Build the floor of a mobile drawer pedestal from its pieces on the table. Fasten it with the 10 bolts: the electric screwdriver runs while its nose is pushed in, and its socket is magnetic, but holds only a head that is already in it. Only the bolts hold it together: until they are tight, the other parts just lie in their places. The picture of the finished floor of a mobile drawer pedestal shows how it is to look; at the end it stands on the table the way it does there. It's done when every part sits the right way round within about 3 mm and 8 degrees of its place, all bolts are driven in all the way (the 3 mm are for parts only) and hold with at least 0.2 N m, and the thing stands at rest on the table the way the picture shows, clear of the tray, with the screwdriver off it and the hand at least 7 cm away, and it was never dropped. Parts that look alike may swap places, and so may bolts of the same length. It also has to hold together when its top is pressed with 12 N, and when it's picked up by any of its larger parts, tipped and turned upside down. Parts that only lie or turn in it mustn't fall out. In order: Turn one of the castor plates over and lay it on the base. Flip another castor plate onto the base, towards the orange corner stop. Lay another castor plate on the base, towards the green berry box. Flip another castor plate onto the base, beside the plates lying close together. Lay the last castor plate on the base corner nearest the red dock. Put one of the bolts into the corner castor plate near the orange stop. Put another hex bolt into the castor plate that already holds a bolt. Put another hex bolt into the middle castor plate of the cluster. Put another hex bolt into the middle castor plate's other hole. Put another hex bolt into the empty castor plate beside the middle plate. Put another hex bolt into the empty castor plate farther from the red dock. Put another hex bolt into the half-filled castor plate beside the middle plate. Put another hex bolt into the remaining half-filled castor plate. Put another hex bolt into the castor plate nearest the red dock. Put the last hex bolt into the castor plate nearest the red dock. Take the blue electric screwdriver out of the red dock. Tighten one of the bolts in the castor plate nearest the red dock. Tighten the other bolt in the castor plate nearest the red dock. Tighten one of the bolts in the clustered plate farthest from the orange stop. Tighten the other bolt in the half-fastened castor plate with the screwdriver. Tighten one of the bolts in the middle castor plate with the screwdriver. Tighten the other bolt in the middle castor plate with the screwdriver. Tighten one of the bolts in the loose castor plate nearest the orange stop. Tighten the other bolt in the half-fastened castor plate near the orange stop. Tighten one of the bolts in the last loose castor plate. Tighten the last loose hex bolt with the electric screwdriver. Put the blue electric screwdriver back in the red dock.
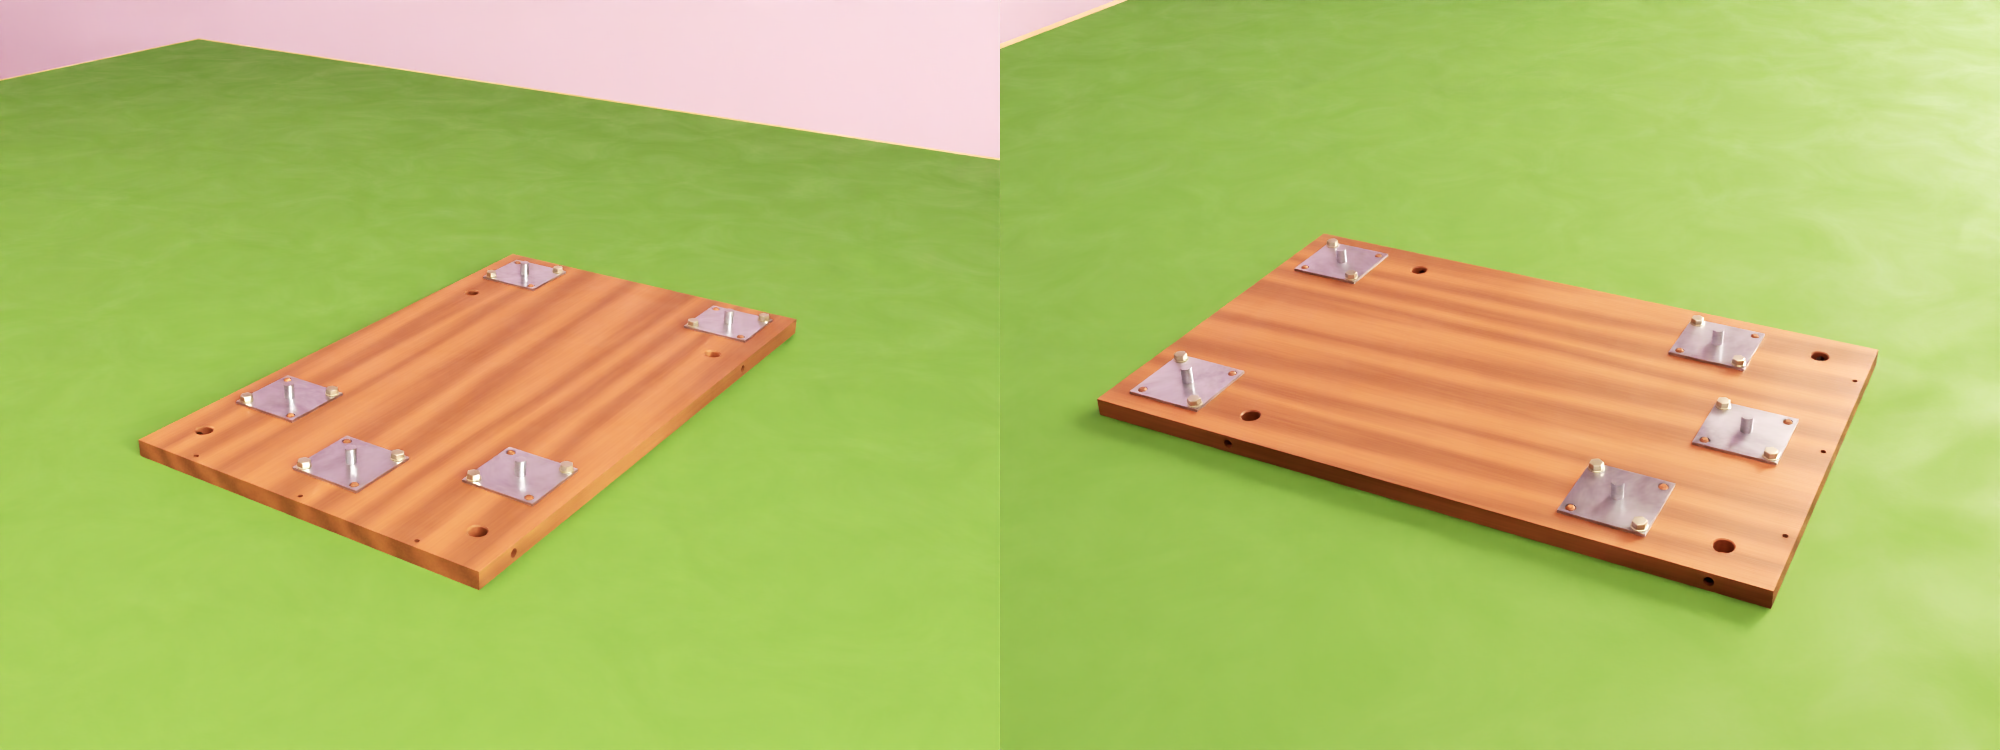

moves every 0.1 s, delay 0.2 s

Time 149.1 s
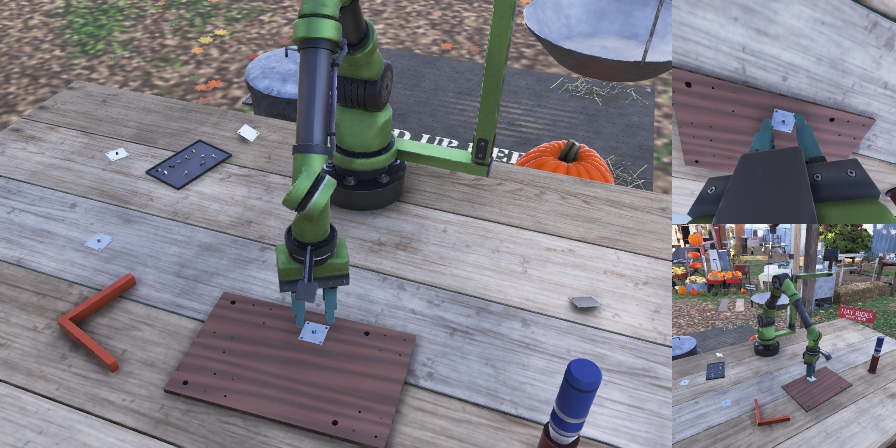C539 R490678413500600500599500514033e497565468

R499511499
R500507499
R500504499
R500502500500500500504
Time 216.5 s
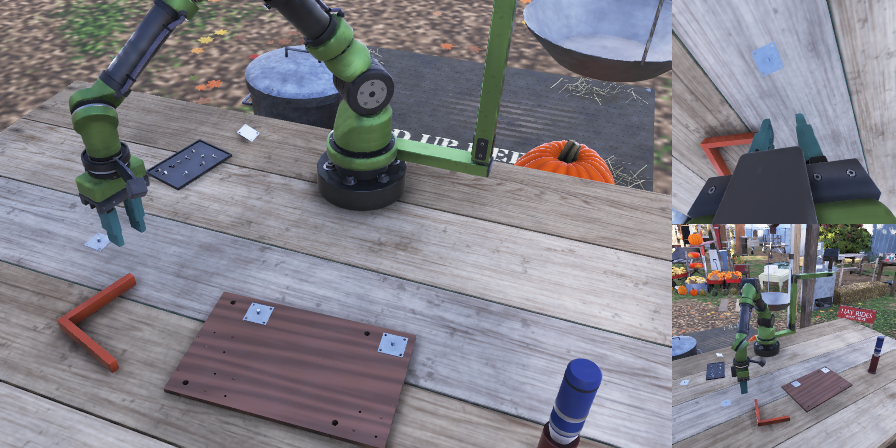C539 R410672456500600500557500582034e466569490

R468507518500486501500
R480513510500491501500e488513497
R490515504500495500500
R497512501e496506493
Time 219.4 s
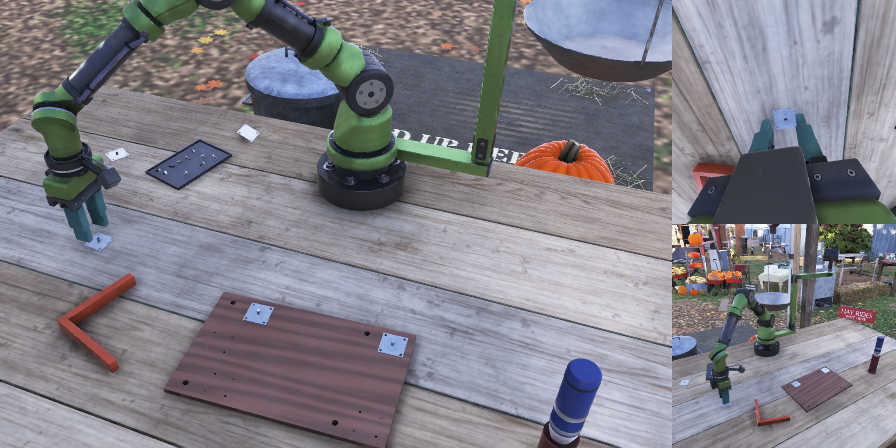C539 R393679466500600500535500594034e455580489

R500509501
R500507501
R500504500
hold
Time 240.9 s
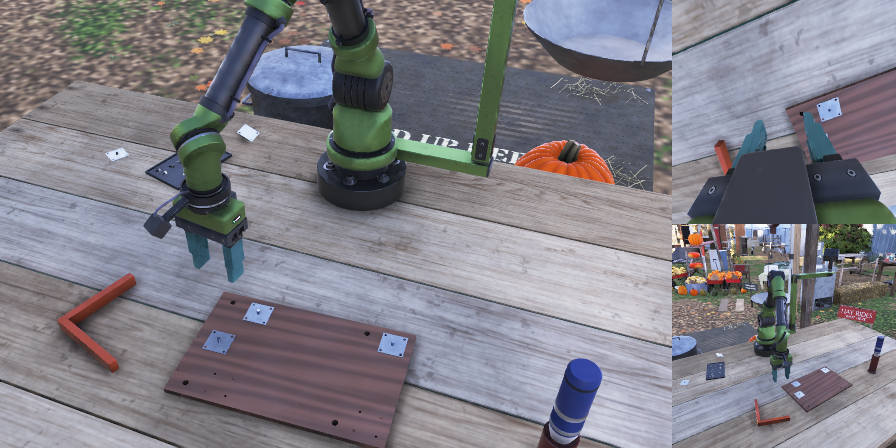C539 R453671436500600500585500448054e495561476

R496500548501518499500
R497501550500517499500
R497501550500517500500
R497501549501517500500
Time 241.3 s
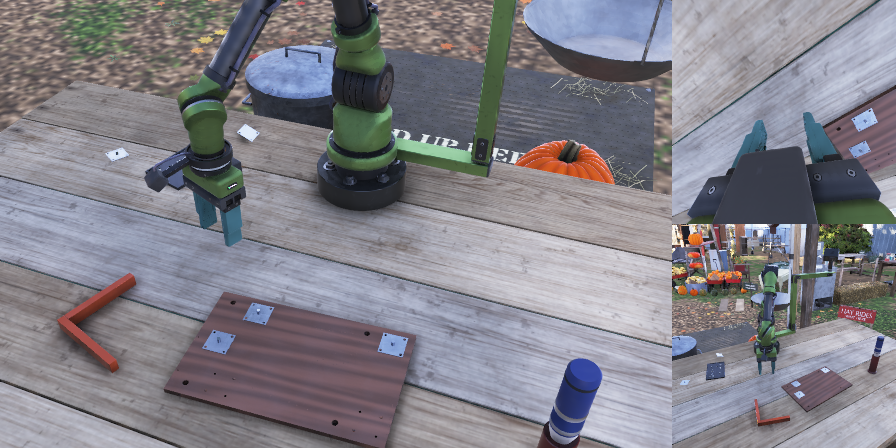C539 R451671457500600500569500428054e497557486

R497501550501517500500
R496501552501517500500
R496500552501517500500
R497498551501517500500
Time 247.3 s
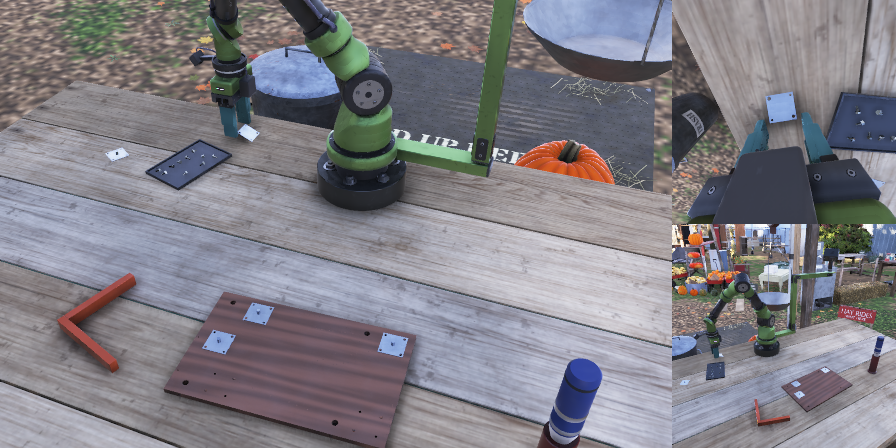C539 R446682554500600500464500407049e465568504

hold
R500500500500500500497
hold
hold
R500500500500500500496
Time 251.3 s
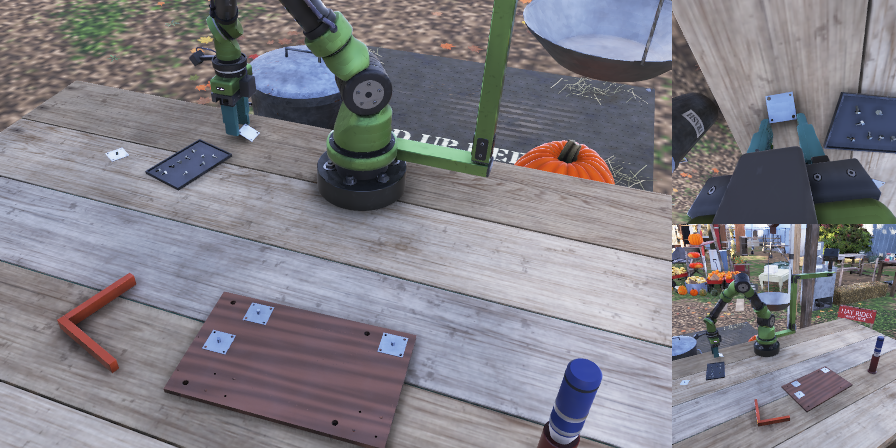C539 R446681554500600500464500407036e466567504

R501473482501485502500
R501482471501475504500
R501492464500469505500
R501497463500466505500
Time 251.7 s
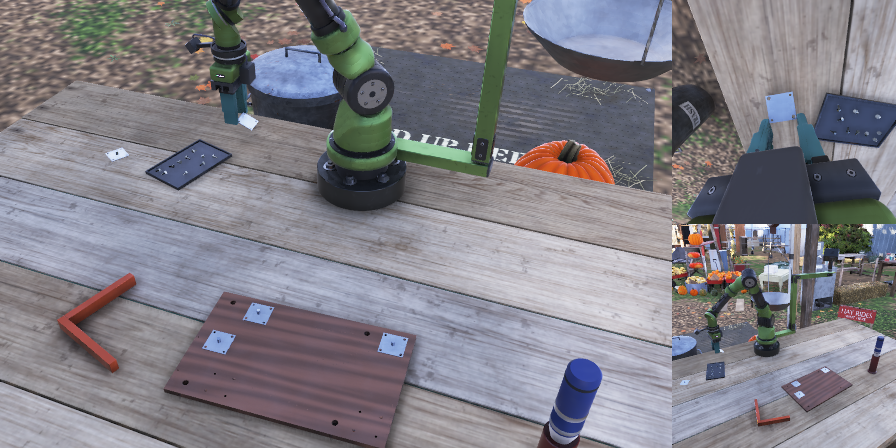C539 R446672550498600501474500403036e476562499

R502499464499466505500
R502500463498466505500
R502500462498466505500
R503500463497466505500
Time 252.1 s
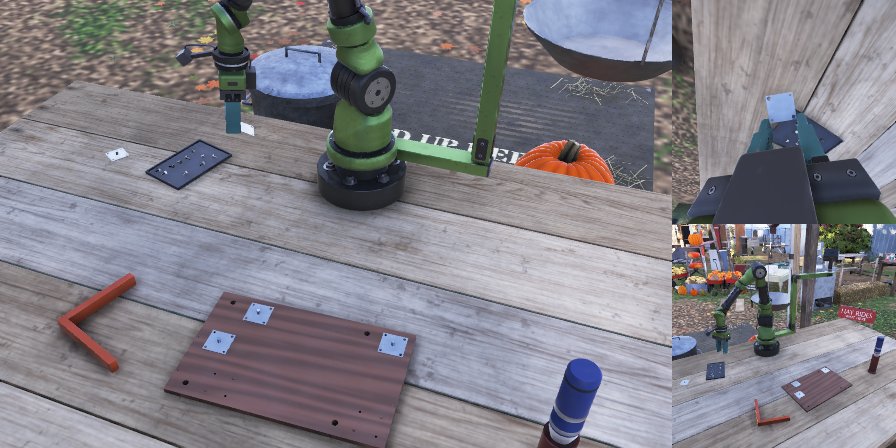C539 R447670535491600498522500402036e493555502

R504500464496466505500
R504500464496466504500
R505500464495467503500
R505499465495467503500
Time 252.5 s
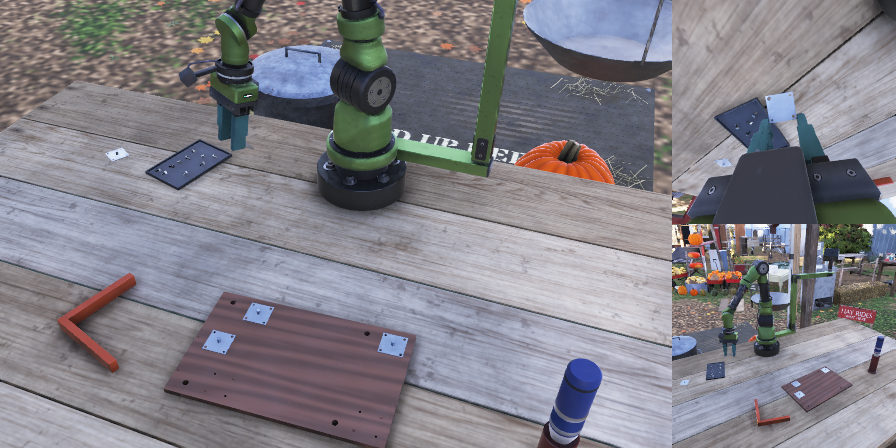C539 R448670519487598489567500425036e502553507

R505499466494466503500
R507499466494466502500
R509500467494466501500
R511499468494466500500
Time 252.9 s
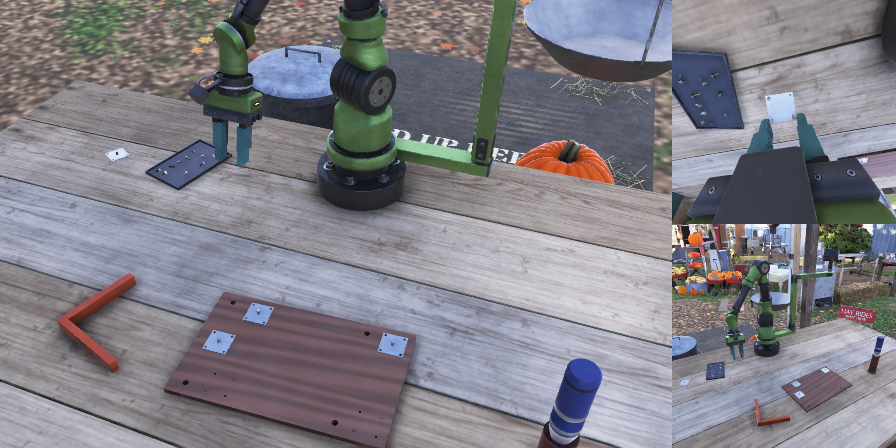C539 R450670504491597476594500466036e503553507

R512499469494465499500
R512498470494466499500
R513498471494466499500
R515498472495466498500
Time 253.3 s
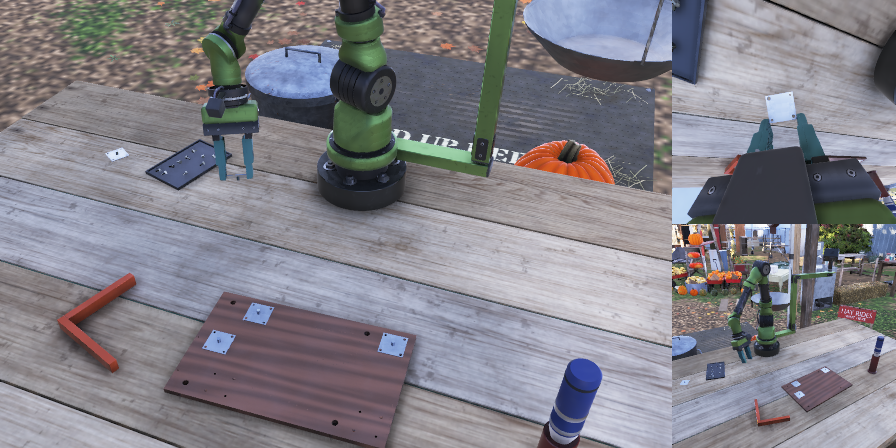C539 R454670490506594467599500516036e499554502

R516498472495466497500
R517499473495466496500
R518499475496466496500
R520499476497466495500
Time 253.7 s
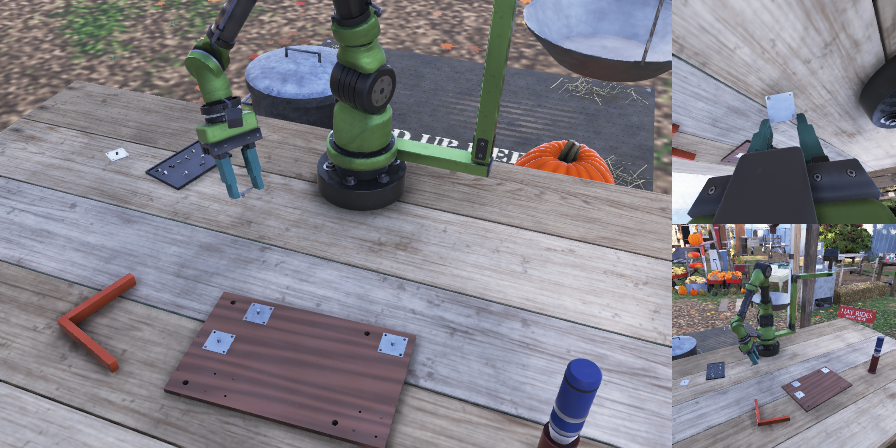C539 R460669477525591468579500562036e495555496

R521499477497466495500
R522500477497466494500
R521500477498467494500
R521501476499467494500
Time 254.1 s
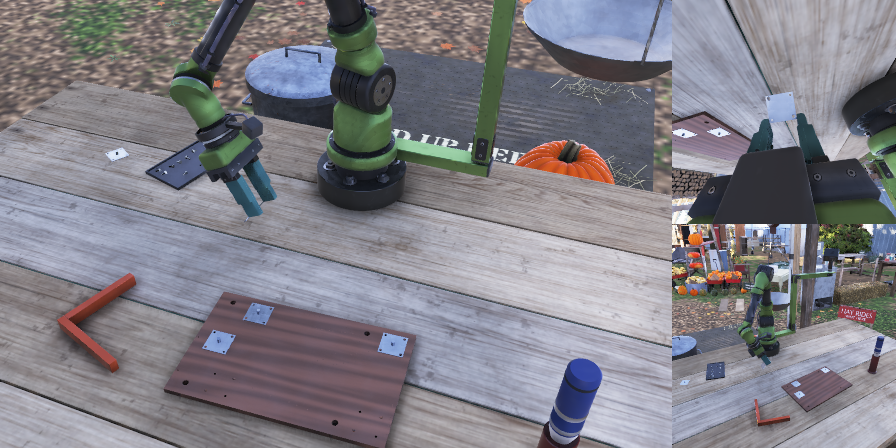C539 R469668467545588482539500592036e491558488

R521501476500466495500
R521500477501466495500
R521500477501467494500
R520500476502467494500
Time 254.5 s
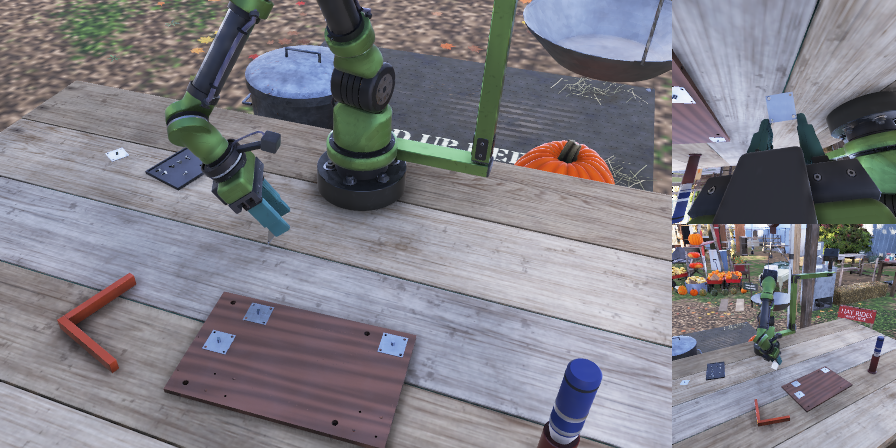C539 R478669457555583506489500599036e489561479

R520500476502466495500
R520499476503466496500
R520499476504467496500
R519499476504467496500
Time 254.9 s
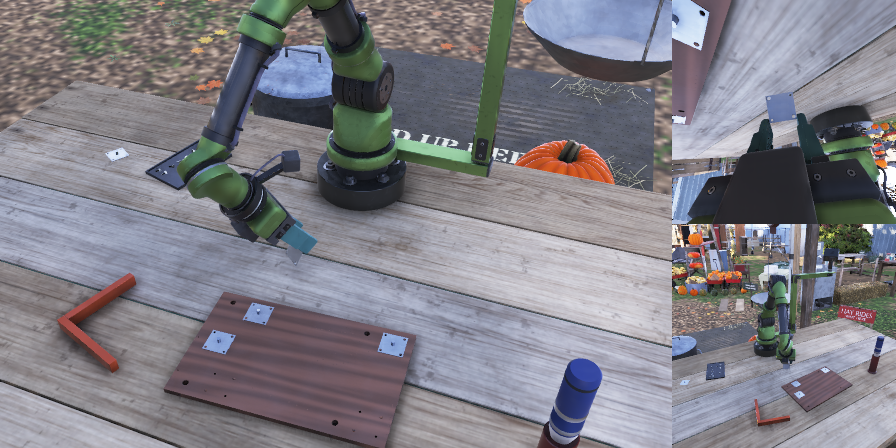C539 R487669447551578536442500582036e490567467

R517501477504470497500
R513504479503475498500
R508509482502482499500
R502516484501491499500
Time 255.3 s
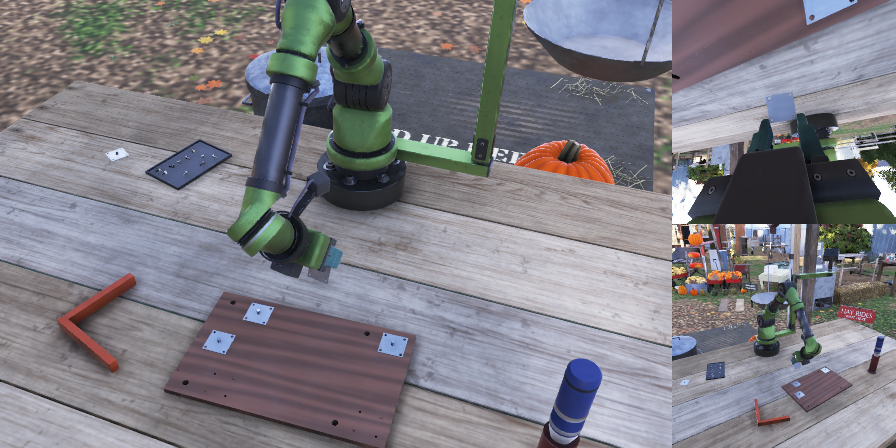C539 R495668437531573561411500546036e495574456

R497517485501497500500
R495511485
R495505483
R495501482
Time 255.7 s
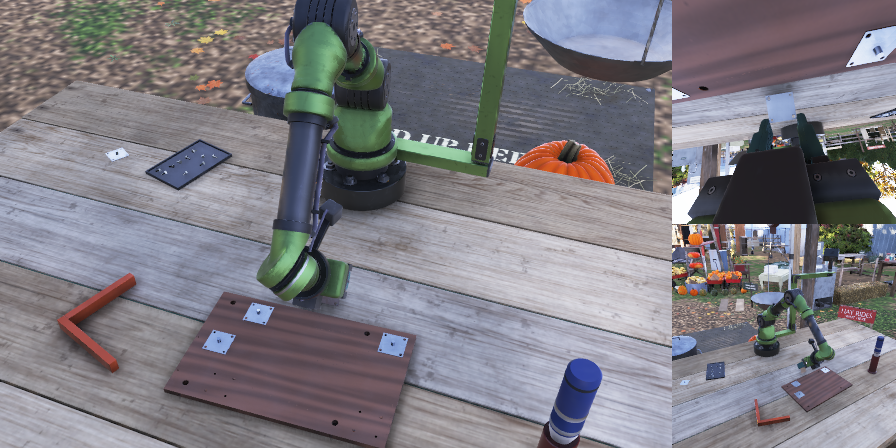C539 R496674429521571567405500530036e496582448

R494499482
R494500481
R494504481
R494508481
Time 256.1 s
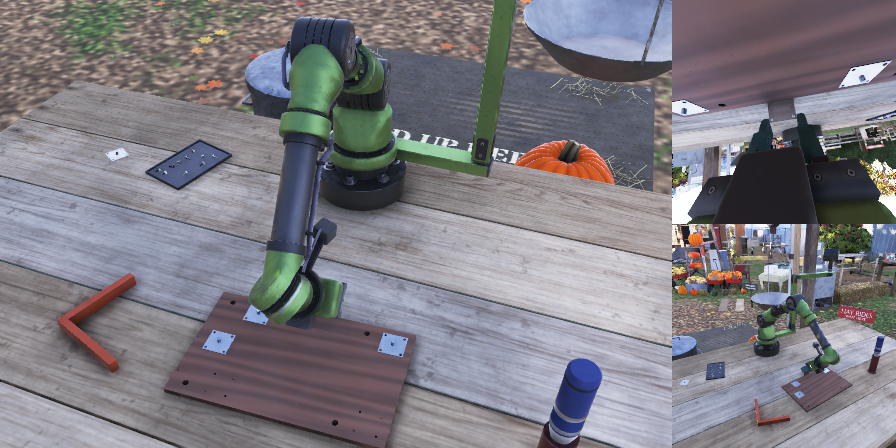C539 R494675422521571567405500530037e495587444

R494510483
R494509486
R495508489
R496507491
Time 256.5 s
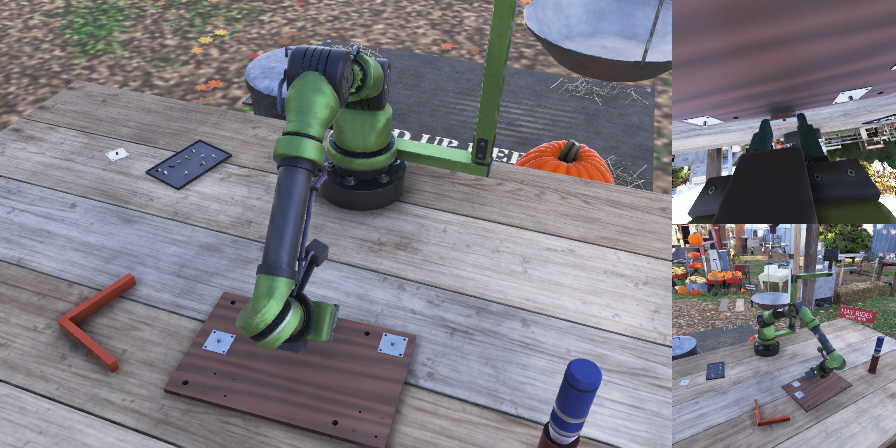C539 R492677414521571567405500530037e494595439

R497506493499500500511
hold
hold
hold
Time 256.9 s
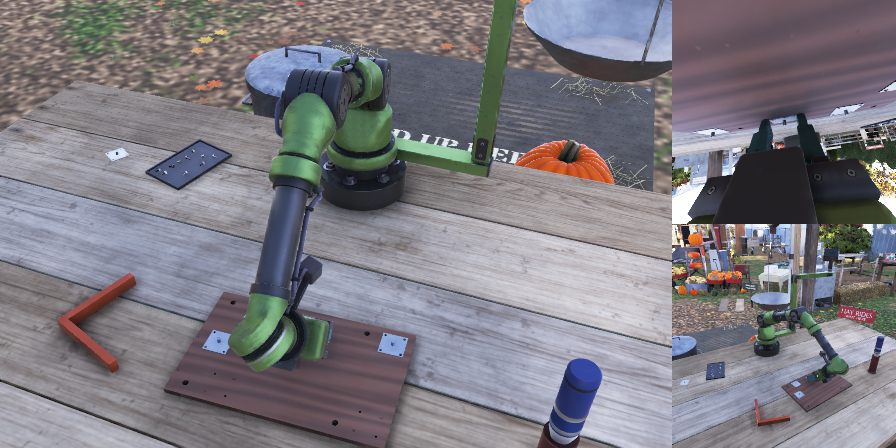C539 R490680410521571567405500530037e493601437

hold
hold
hold
hold
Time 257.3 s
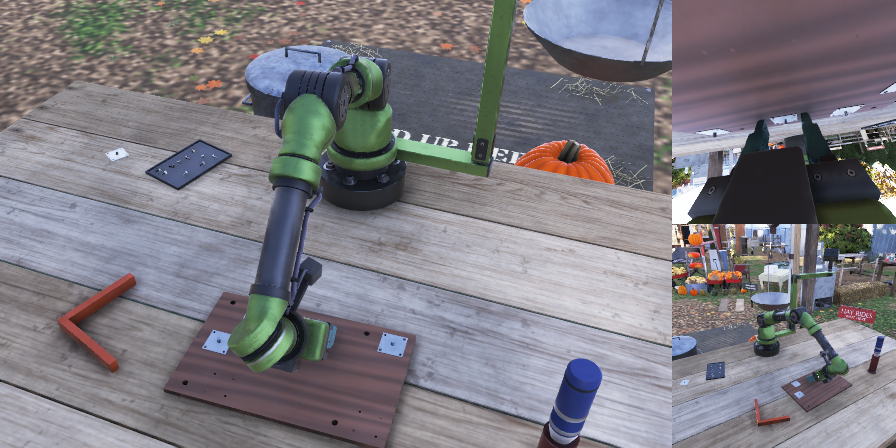C539 R490680410521571567405500530047e493601437

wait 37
R500500500
R500496500
R501491500499499500497
R500489500492497502500
R500492500483494505500
R501496500475491506509
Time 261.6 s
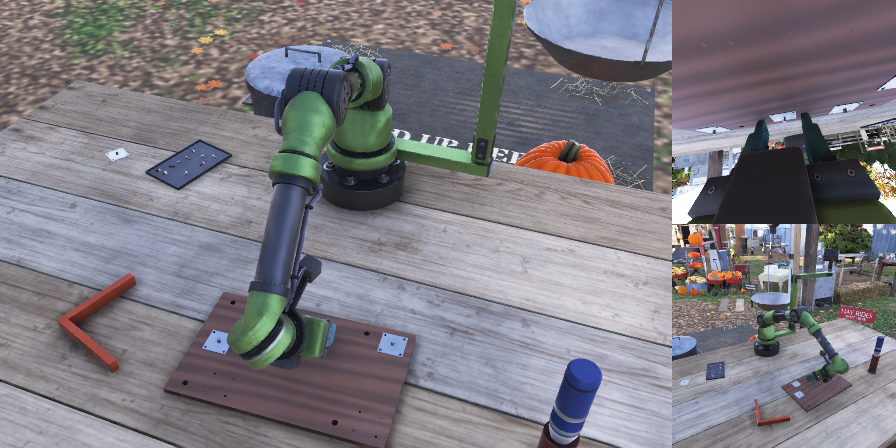C539 R490679410521572567404500530048e493600437

R502498500471490506497
R501500499470490506500
R500501499471490505500
R500501500476492503500
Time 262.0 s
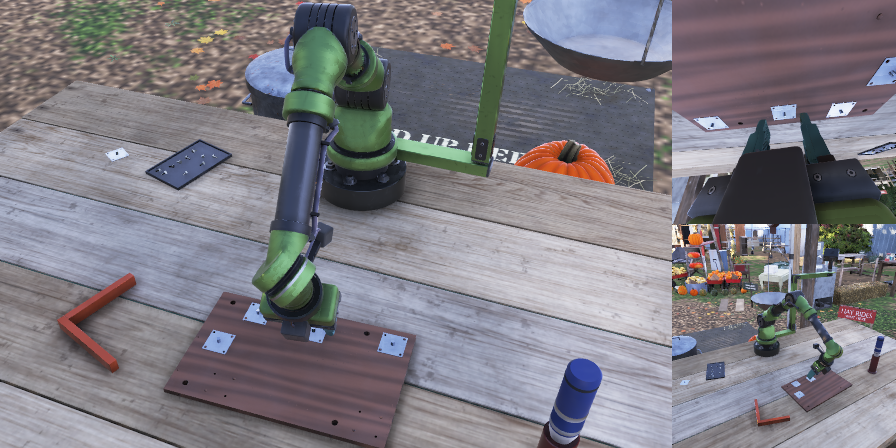C539 R490676410508591542402501518047e497580449

R501500500481493501497
R500500500486495501500
R499500500491497501497
hold
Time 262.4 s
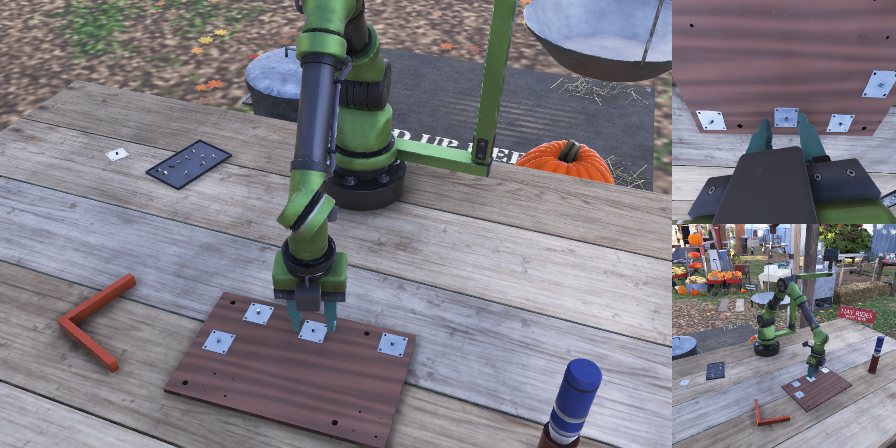C539 R491677410501600508400500506039e499568463

R500501499499499500497
hold
R500500500
hold
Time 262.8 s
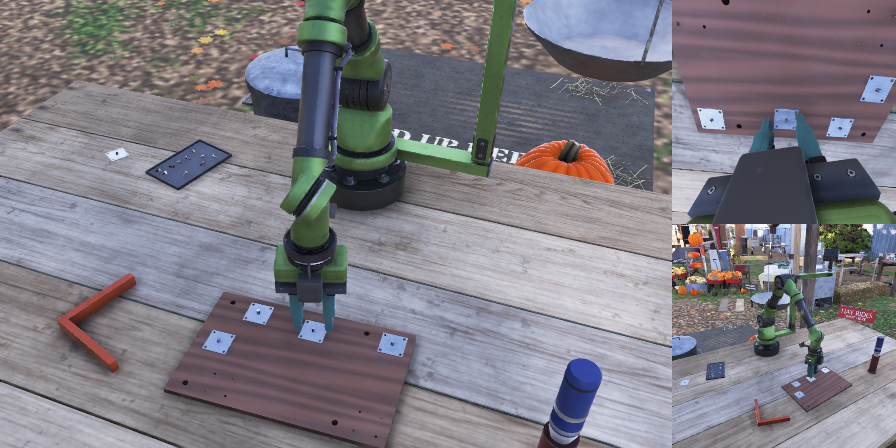C539 R491677410500600499400500503033e499566466

hold
hold
R500500500500500500504
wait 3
R500500500500500500497
hold
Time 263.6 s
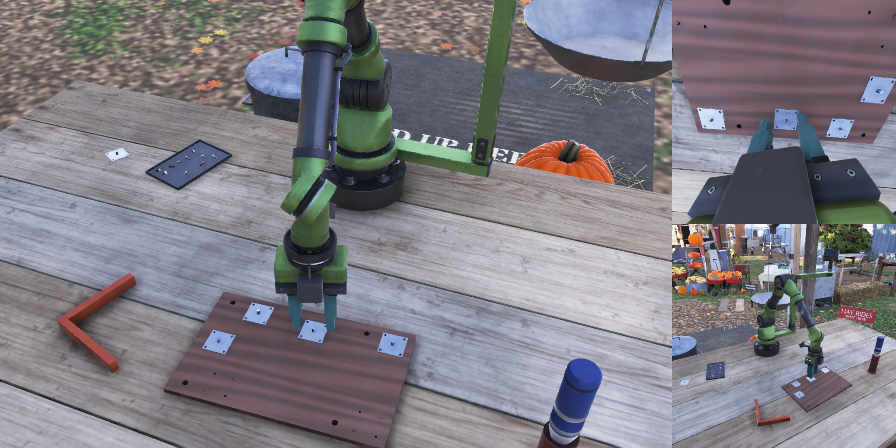C539 R491677410500600499400500503037e499566466

hold
hold
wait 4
R500504500
R499509499
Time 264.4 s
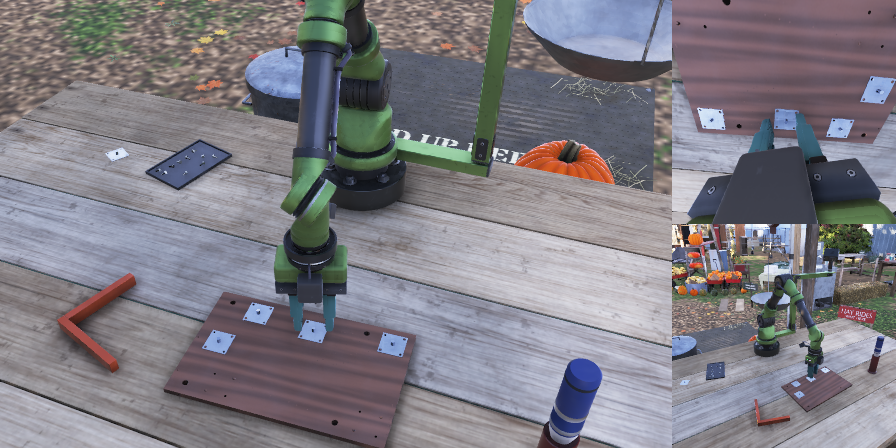C539 R491677410500600499400500503034e499566466

R499512499
R498511500
R499508501
hold
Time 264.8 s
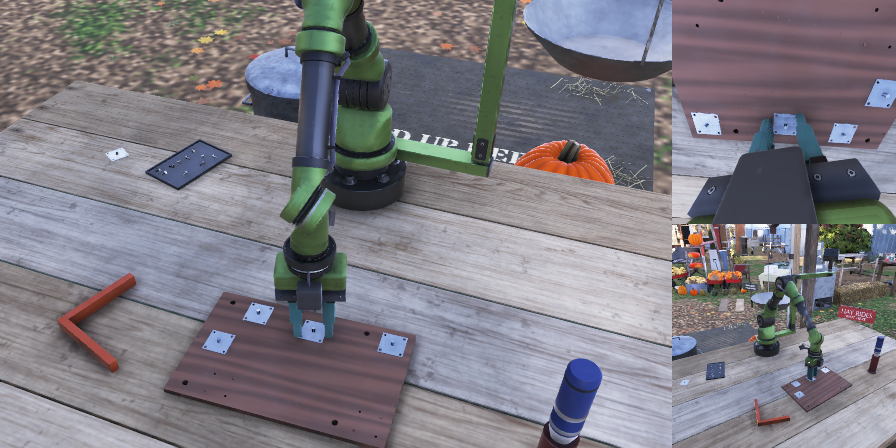C539 R490681410500600499400500503034e498567464

hold
R500500500500500500466
hold
hold
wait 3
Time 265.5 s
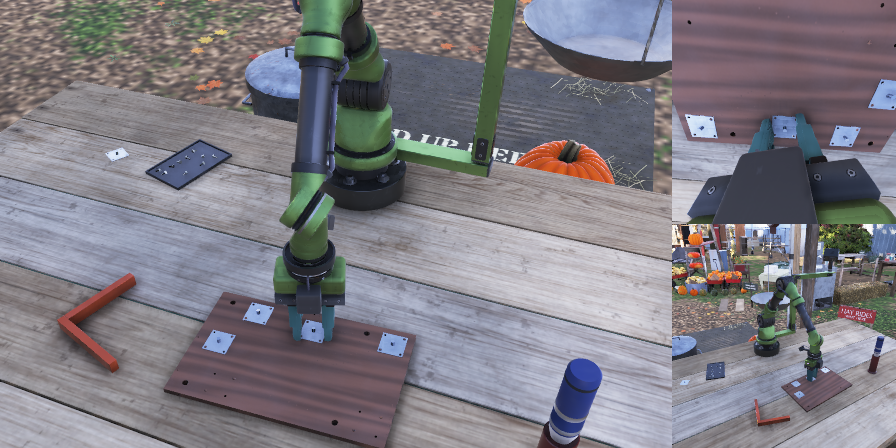C539 R490682410500600499400500503034e498568463

hold
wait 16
R500499500
R500494500
R498489498
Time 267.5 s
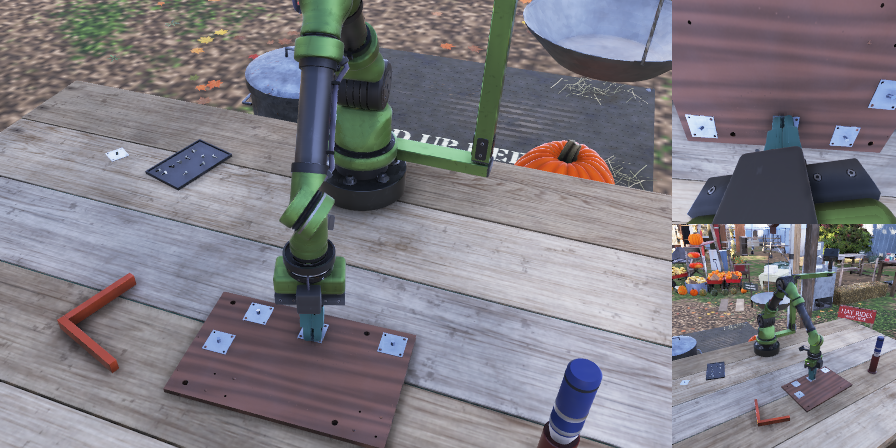C539 R490682410500600499400500503004e498568463

R492482492
R484479486
R474486479
R467495473
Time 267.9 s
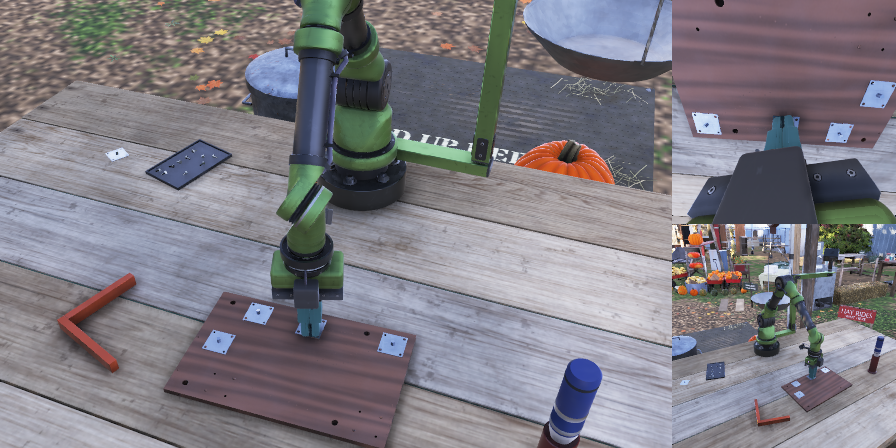C539 R489678408500600499400500503004e498567464

R464499471
R463499472
R464499473
R466500475
